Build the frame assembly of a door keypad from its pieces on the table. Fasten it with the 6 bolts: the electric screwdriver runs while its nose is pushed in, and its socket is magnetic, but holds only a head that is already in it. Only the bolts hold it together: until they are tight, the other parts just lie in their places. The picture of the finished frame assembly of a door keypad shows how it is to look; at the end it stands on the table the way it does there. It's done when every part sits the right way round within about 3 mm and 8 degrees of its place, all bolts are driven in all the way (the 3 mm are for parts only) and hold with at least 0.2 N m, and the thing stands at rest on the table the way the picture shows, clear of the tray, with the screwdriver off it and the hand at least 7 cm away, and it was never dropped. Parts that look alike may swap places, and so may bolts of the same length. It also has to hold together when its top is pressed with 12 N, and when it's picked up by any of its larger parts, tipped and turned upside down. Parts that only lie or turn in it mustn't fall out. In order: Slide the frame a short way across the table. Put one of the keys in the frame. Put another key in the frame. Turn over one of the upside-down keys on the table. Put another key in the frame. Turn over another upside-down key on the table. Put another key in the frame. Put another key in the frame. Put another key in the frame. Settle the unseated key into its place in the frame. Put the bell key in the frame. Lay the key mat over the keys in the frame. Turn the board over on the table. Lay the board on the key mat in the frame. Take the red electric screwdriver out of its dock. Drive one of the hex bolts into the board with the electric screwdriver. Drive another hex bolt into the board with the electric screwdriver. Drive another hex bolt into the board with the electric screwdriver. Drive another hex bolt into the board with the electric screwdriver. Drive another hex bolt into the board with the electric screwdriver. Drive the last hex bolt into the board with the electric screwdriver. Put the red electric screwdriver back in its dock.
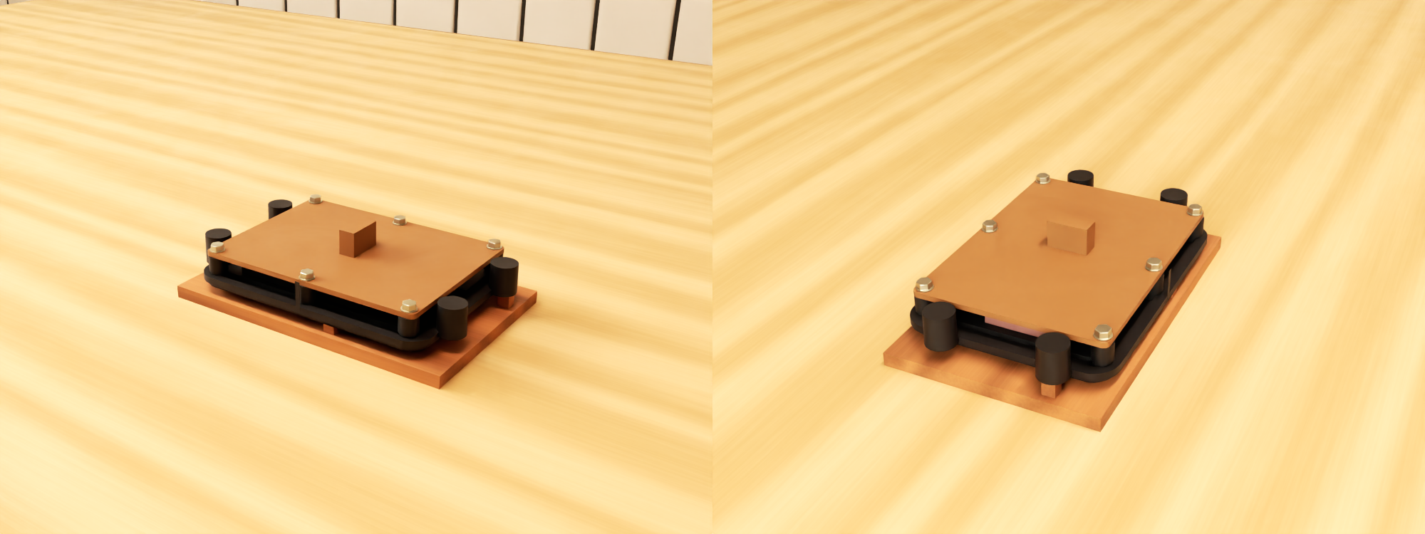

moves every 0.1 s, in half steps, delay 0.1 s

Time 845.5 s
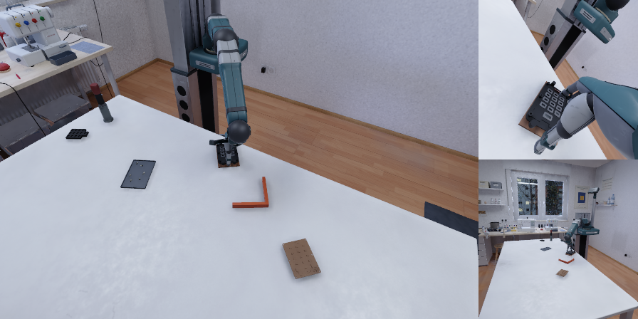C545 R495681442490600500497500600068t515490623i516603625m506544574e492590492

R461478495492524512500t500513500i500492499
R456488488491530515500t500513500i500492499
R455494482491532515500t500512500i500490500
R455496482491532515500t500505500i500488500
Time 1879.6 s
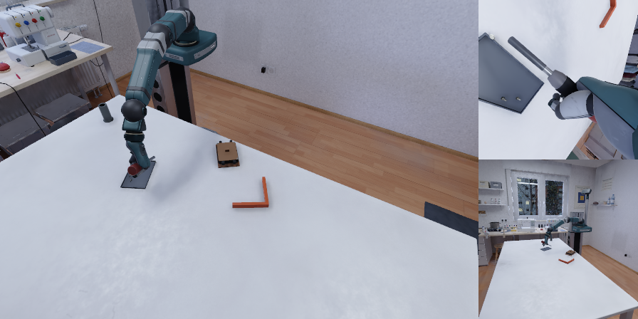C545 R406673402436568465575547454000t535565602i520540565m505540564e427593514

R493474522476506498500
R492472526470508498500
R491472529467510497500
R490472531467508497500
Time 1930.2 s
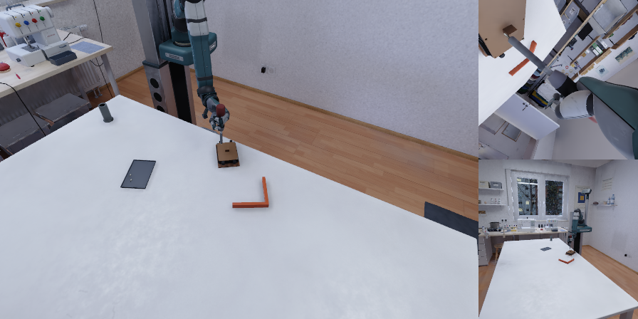C545 R480647440468501405594493468000t535565602i520540564m505540563e460560528

R484512478502504499500
R492518490
R499516496
R500510500
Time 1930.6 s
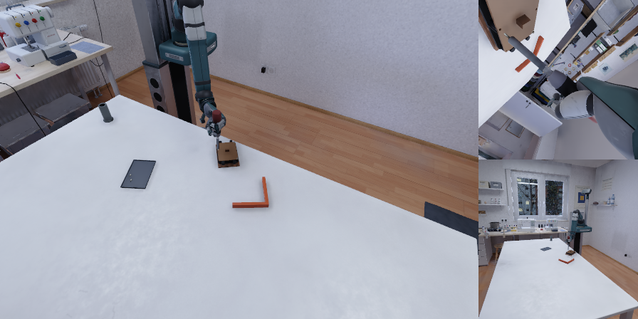C545 R477650436466501406594493466000t535565602i520540564m505540563e459564525

hold
hold
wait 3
Ri501509495m500505497
hold
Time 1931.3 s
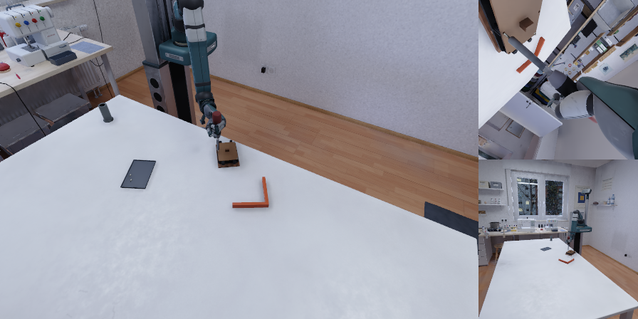C545 R477651436466501406594493466000t535565602i520540564m505540563e459565524

hold
hold
hold
Ri501509494
hold
hold
hold
hold
hold
Rm500505496
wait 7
Rm501504496
hold
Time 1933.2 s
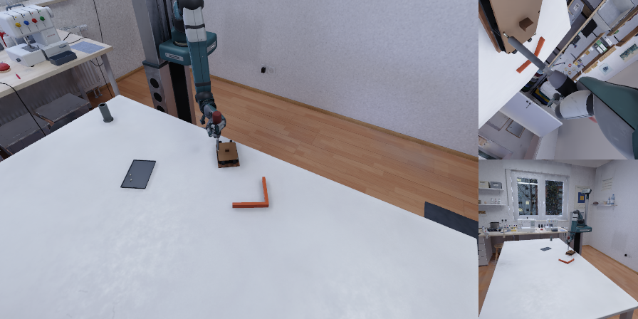C545 R477651436466501406594493466000t535565602i520540565m505540564e459565524

hold
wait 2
R500500500m500505496
R502500499
R502502499
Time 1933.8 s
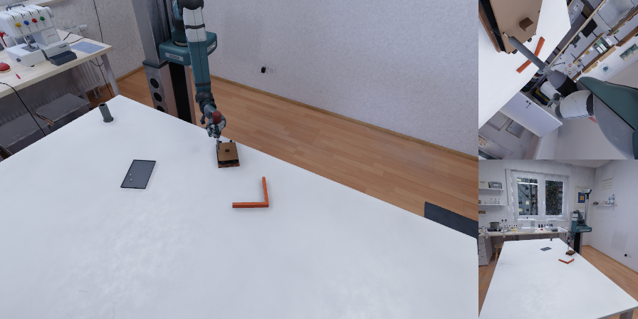C545 R477651435466501406594493466000t535565602i520540565m506540563e459565524

R502502499
R502500499
R503498501
R501498504
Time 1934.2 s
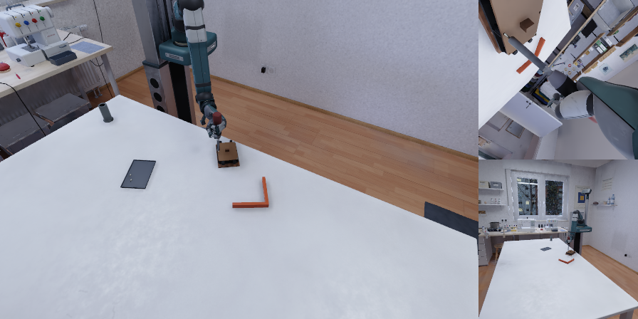C545 R477652435466501406594493466000t535565602i520540565m506540563e459566524

R499498504m499505496
R497498503
hold
R496500501m500505496
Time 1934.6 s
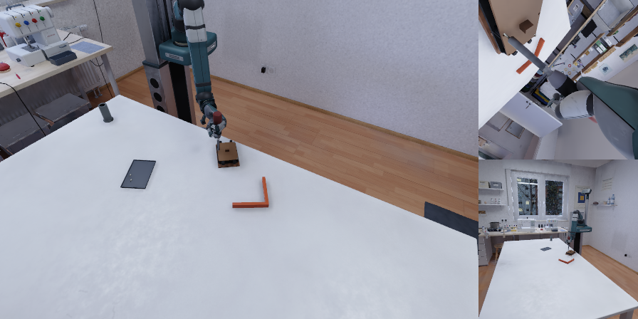C545 R477652436466501406594493466000t535565602i520540564m505540563e459565524

R497500499
hold
R501498497
hold
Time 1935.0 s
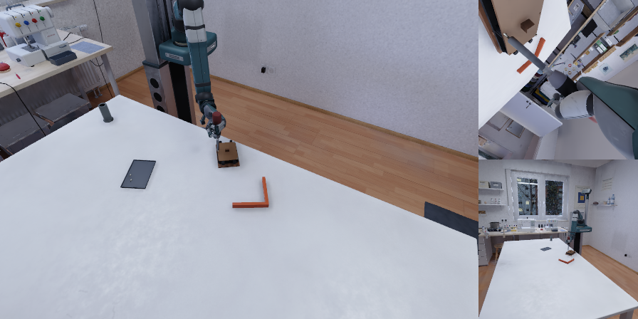C545 R477652436466501406594493466000t535565602i520540564m505540563e459566524

R502498499m501505496
hold
R503500501
hold
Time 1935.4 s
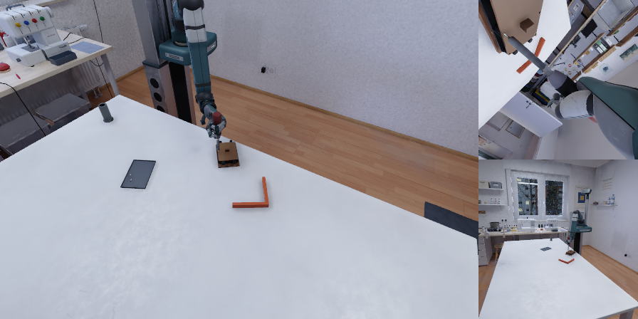C545 R477652435466501406594493466000t535565602i520540564m506540563e459566524

hold
R499498503
R499500503
R499500503
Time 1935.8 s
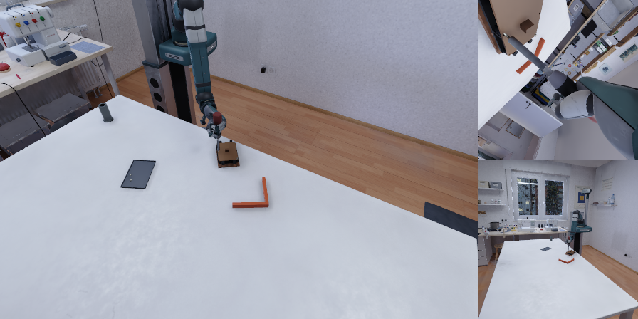C545 R477652436466501406594493466000t535565602i520540564m506540563e459566524

hold
R498500501
R497500499
hold
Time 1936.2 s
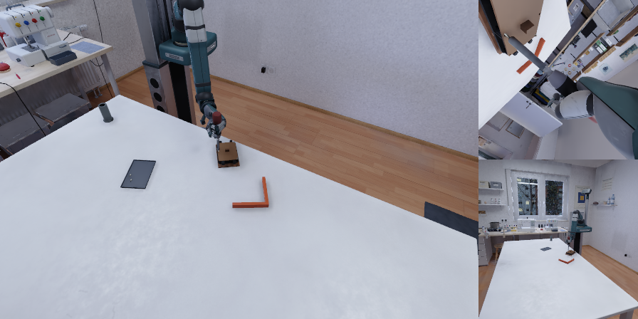C545 R477652436466502406594493466000t535565602i520540564m506540563e459566524

hold
R502500499m500505497
hold
R502500499
R502500499
Ri502509494
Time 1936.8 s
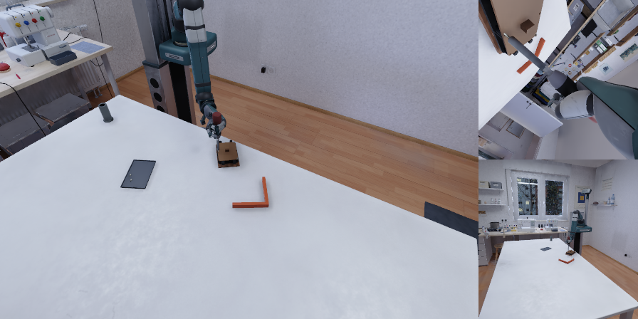C545 R477652435466502406594493466000t535565602i520540565m506540564e459566524

hold
R501500502
hold
Rm500505496
R498502501i501509494
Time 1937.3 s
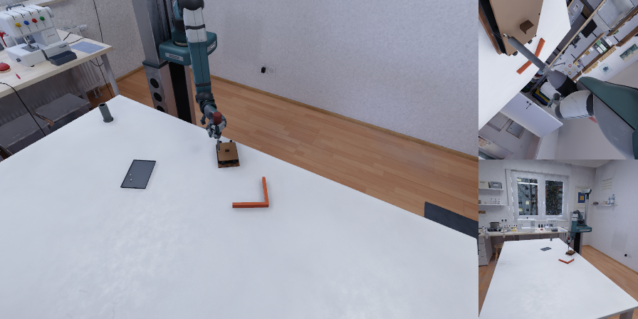C545 R477652436466502406594493466000t535565602i521540565m506540564e459566524

hold
R500504500
hold
R500504500
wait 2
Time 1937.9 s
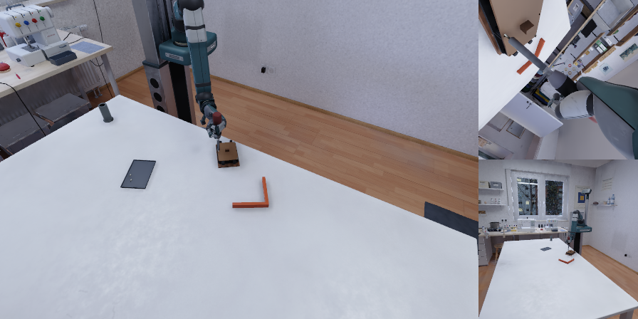C545 R477652436466502406594493466000t535565602i521540564m505540564e459566524

R500504500i501509494
hold
hold
hold
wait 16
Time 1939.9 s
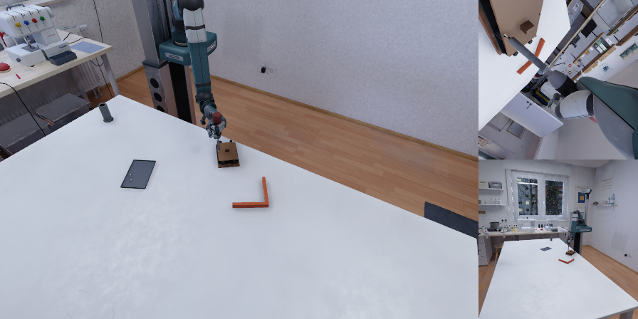C545 R477652436466502406594493466000t535565602i520540564m505540564e459566524

hold
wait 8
R500502500
R501500497
R503498497
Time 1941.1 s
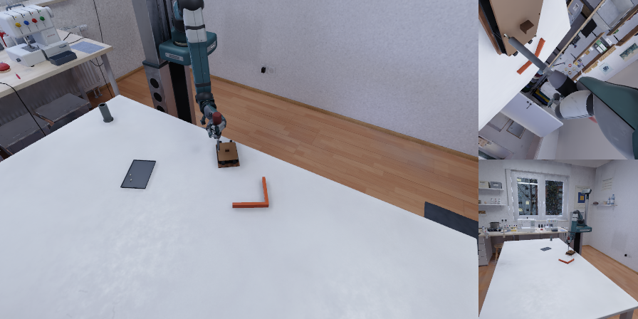C545 R477652435466502406594493466000t535565602i520540564m505540564e459566524

hold
R501500502
hold
R499500503
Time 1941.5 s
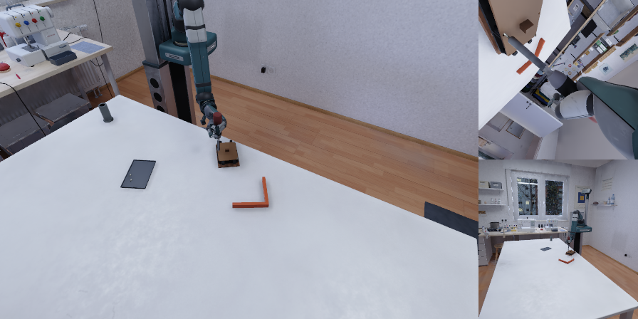C545 R478652435466502406594493466000t535565602i520540564m505540564e459566524

hold
R498500501
R498500501
R498500501
hold
R501500497
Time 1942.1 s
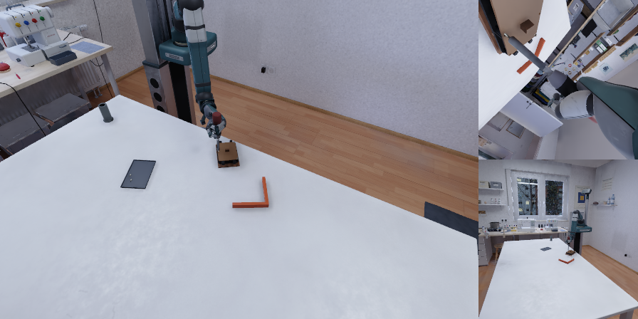C545 R477652436466502406594493466000t535565602i520540564m505540564e459566524

hold
R502502499
R503502501
R503502501
hold
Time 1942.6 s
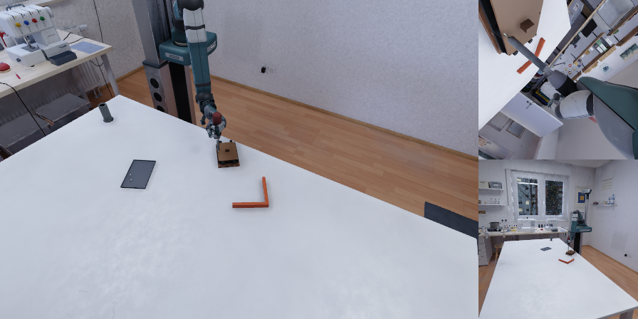C545 R477652435466502406594493466000t535565602i520540564m505540564e459566524

R501502502
hold
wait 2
R498504501
hold
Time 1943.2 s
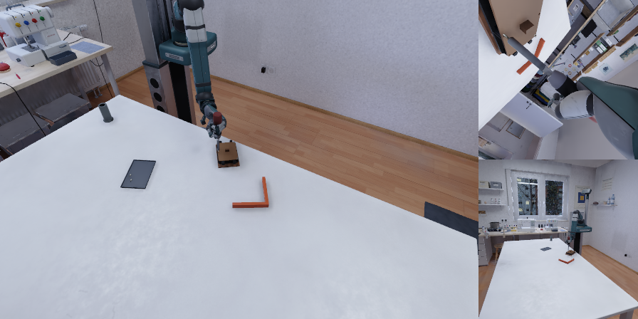C545 R477652436466502406594493466000t535565602i520540564m505540564e459566524

R499504498
hold
R500504500
hold
hold
R500504500
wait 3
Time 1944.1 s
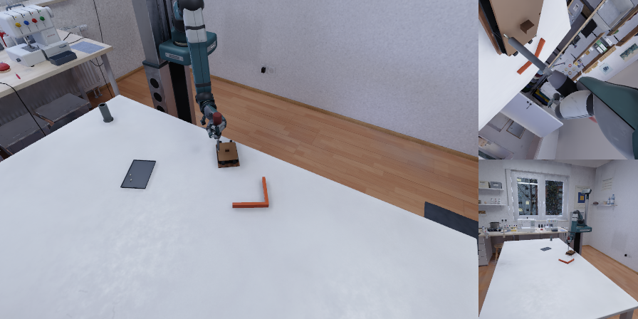C545 R477652435466502406594493466000t535565602i520540564m505540564e459566524

hold
hold
hold
hold
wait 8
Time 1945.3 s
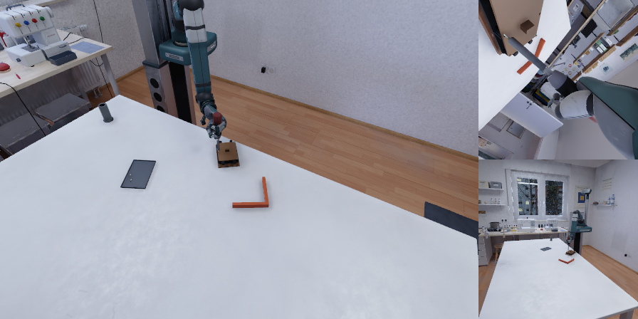C545 R477652435466502406594493466000t535565602i520540564m505540564e459566524

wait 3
Ri501510495
hold
hold
Rm501505496
hold
hold
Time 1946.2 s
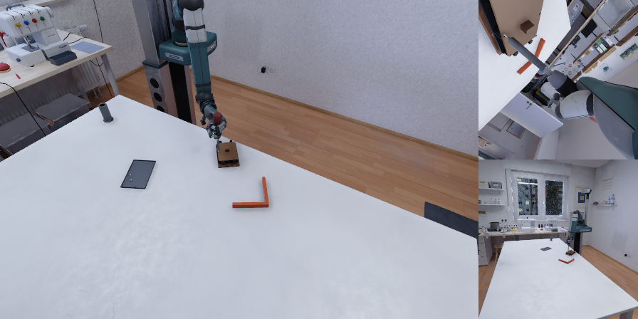C545 R477652435466502406594493466000t535565602i520540565m506540564e459566524

R500502500i502509494
R500498500
R500494500
R498492501
R498490501m500505496
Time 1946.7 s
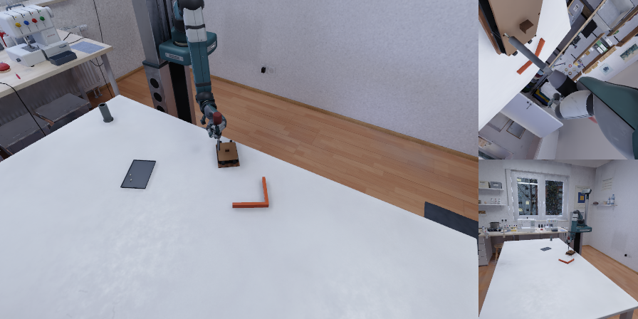C545 R478652435466502406594494466000t535565602i521540565m506540564e459565524

Ri501509494
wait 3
Rm499505496
hold
hold
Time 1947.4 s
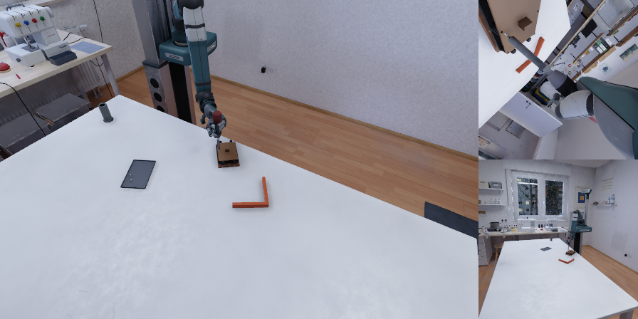C545 R477651435466501406594494466000t535565602i521540565m506540564e459565525

Ri501509494
hold
hold
hold
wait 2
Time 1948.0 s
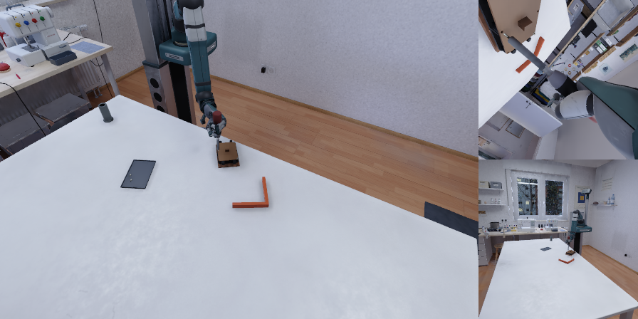C545 R477651435466501406594493466000t535565602i520540564m505540563e459565525

Rm501505496
hold
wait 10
Rm500506497
hold
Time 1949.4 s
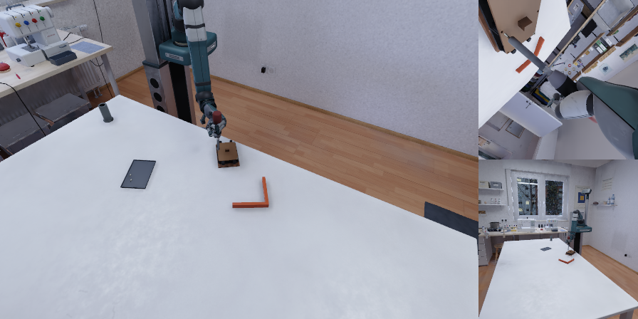C545 R477651435466501406594493466000t535565602i520540564m506540563e459565525

R501500502
R501502502
hold
R501502497
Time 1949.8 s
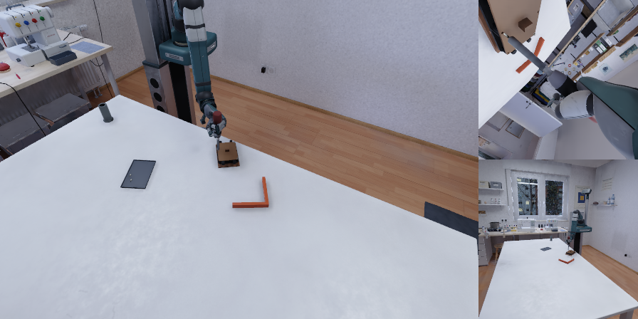C545 R477651436466501406594494466000t535565602i520540565m506540564e459565525

hold
R503500501
R501498504502500499500m499505496
R499498504
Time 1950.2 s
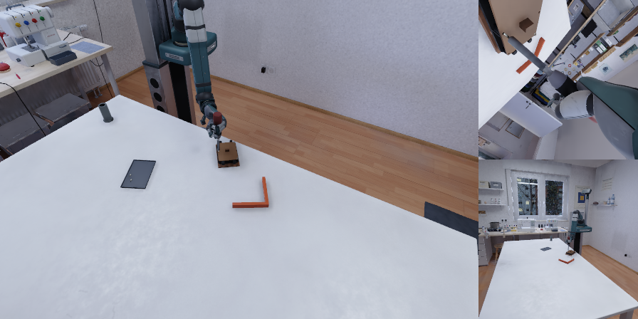C545 R478652435466501406594493466000t535565602i520540565m506540564e459566524

R498500505
R497500503i501509494
hold
R497498499m501505496
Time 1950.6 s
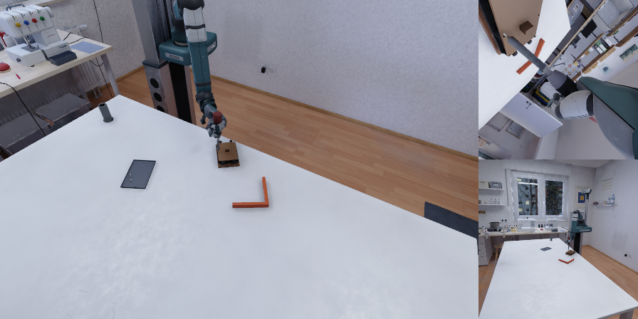C545 R477652436466502406594494466000t535565602i520540564m505540564e459565524

hold
R499500498
R499500498
R501500497
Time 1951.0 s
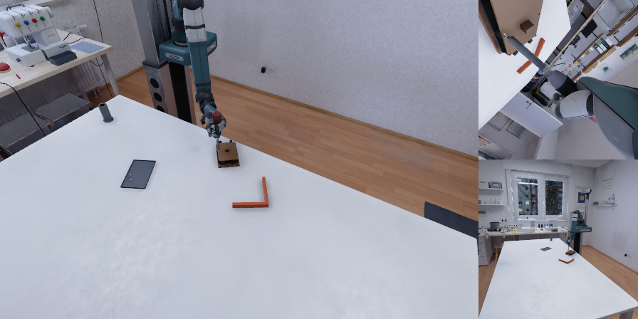C545 R477652436466502406594494466000t535565602i520540564m505540564e459565524

hold
R502498499
R503498501
hold
R499500503
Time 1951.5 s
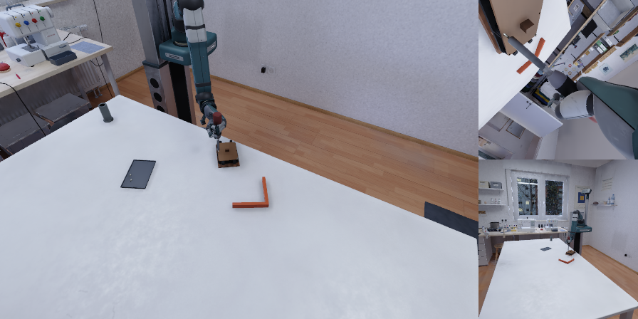C545 R477652435466502406594494466000t535565602i520540564m505540564e459566524

R499500503
R499500503
R499500503
hold
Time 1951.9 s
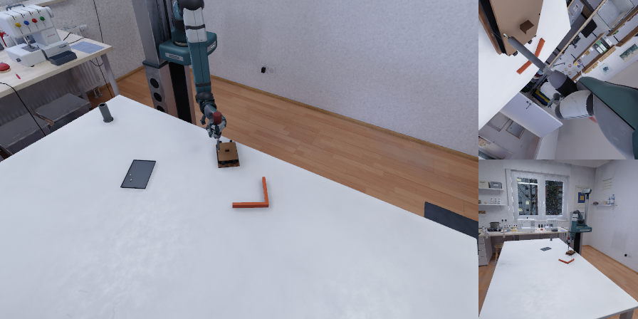C545 R477652436466502406594493466000t535565602i520540564m505540564e459566524

hold
hold
R500500500
R499500498
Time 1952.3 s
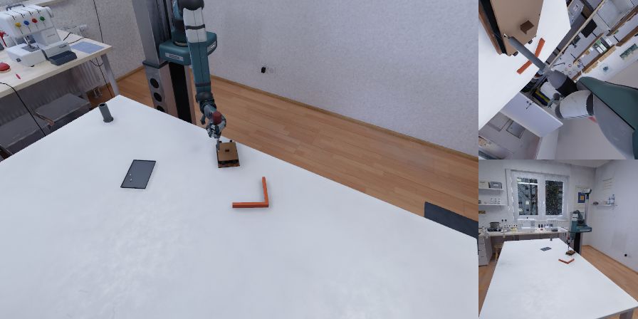C545 R477652436466502406594493466000t535565602i520540564m506540564e459566524

hold
R502500499
hold
hold
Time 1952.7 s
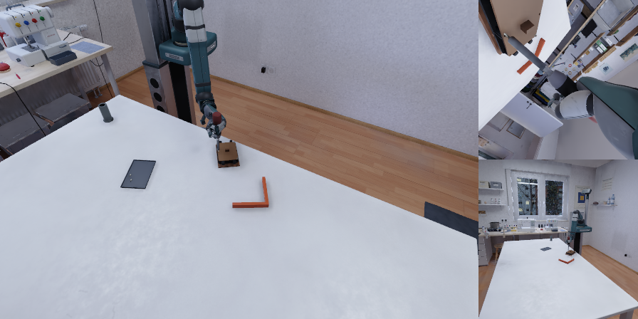C545 R477652436466502406594493466000t535565602i520540564m505540564e459566524

R501500502
hold
hold
hold
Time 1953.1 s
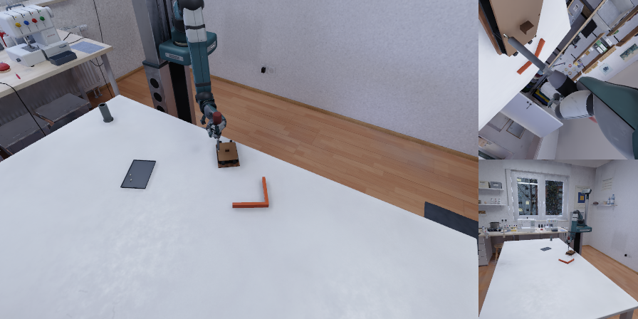C545 R477652436466502406594493466000t535565602i520540564m505540564e459565524

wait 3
R500502500
hold
hold
R501504502
hold
hold
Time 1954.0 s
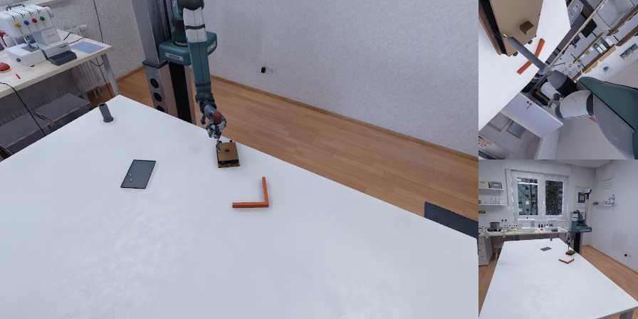C545 R477652436466502406594493466000t535565602i520540564m505540564e459566524

R500502500
hold
hold
hold
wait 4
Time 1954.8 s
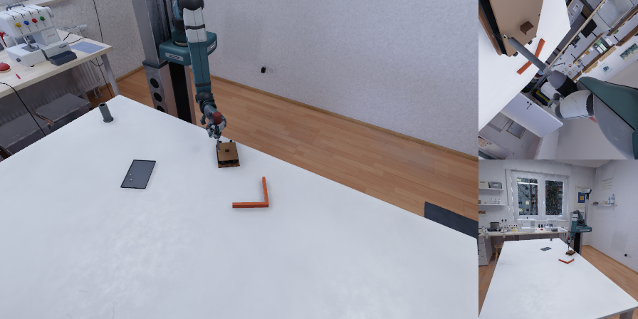C545 R477652436466503406594493466000t535565602i520540564m505540564e459566524

hold
Ri502509494m500505496
hold
hold
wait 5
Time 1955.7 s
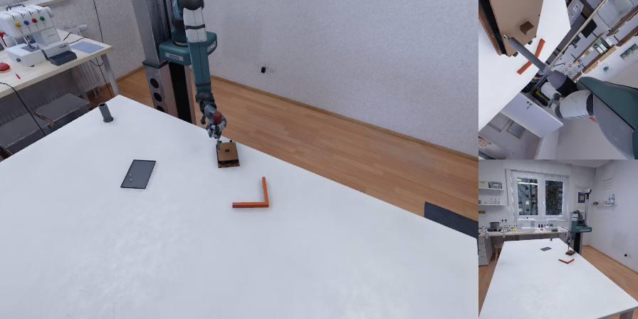C545 R477652436466503406594493466000t535565602i521540564m505540563e459565524

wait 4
Ri501509495
hold
hold
hold
R499500498
R501498496
R501498497i501509494
hold
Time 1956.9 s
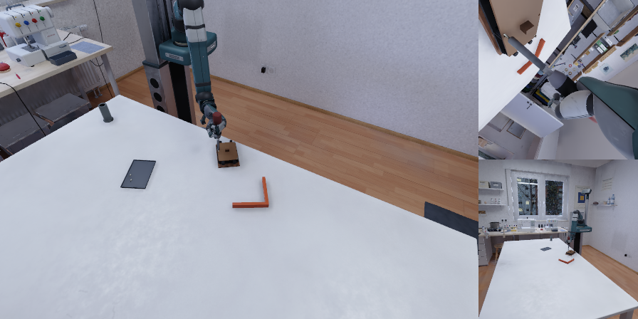C545 R477652436466503406594494466000t535565602i520540565m505540564e459565524

R501500502
R499500503
R497500503
R496500501
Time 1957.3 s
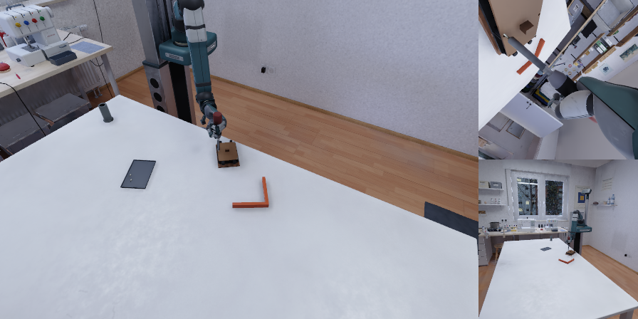C545 R478652436466502406594494466000t535565602i520540565m505540564e459565524

hold
R497500499
hold
hold
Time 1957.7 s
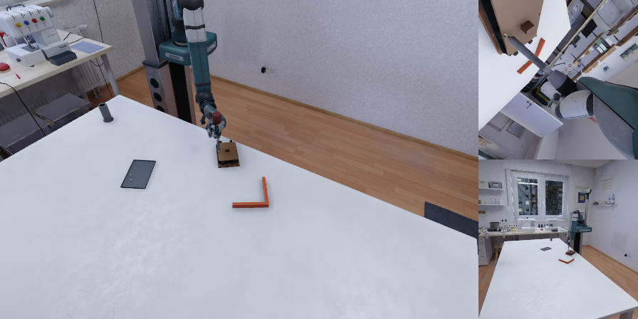C545 R477652436466502406594493465000t535565602i520540565m505540564e459566524

R502500499
R501500497
R502500499
R503500501
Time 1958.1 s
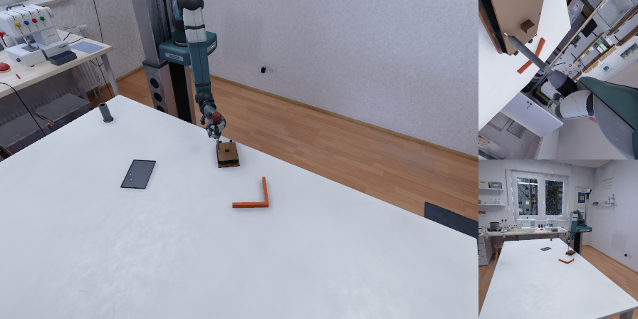C545 R477652435465502406594493465000t535565602i520540564m505540564e459566524

hold
R502502499
hold
R501502502
hold
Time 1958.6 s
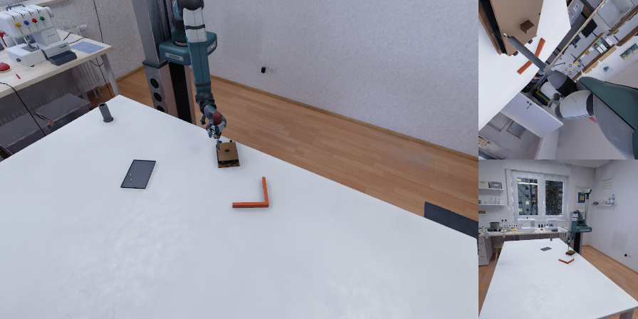C545 R477652435466502406594493466000t535565602i520540564m505540564e459566524

R498502501
hold
R499504498
hold
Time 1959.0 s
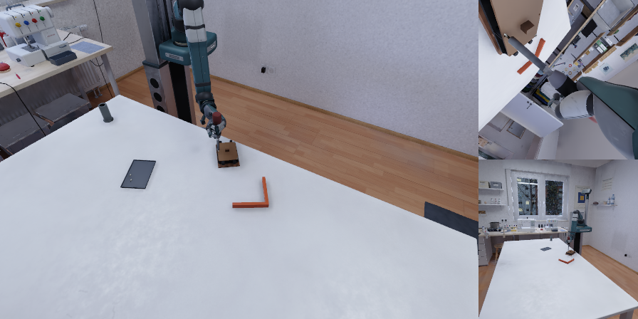C545 R477652436466503406594493466000t535565602i520540564m505540564e459565524

R500504500
hold
hold
hold
hold
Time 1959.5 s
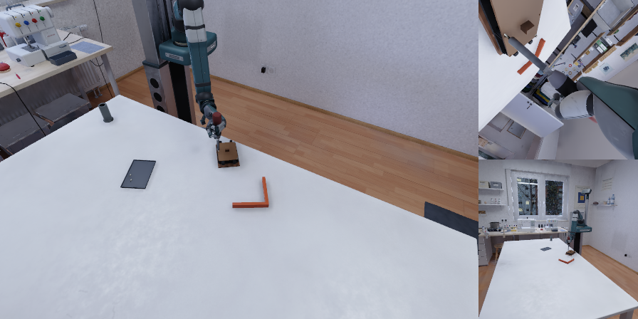C545 R477652436466503406594493466000t535565602i520540564m505540564e459566524

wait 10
Rm500506497
hold
hold
hold
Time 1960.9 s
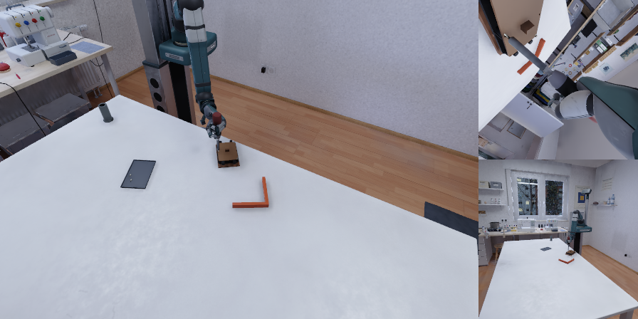C545 R477652435466503406594493466000t535565602i520540565m505540564e459566524

hold
Rm501505496
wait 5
Rm500505496
hold
hold
